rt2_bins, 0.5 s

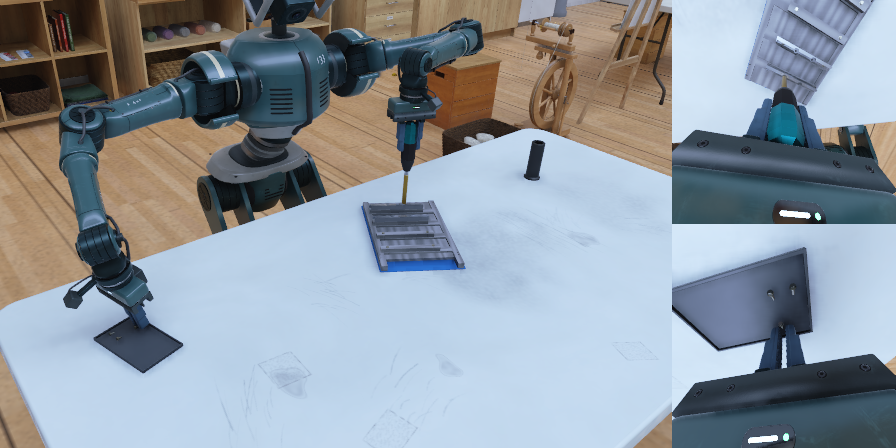R 363 -563 779, -6 25 -97, -97 -25 0, 8. L 334 181 962, 1 0 -100, -34 -94 0, 33. Base. Camera 1356 -873 1575, -67 54 -50, 62 79 3

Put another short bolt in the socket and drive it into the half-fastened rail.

0 128 128 126 128 128 128 234 129 127 126 128 128 128 254 128 128 128
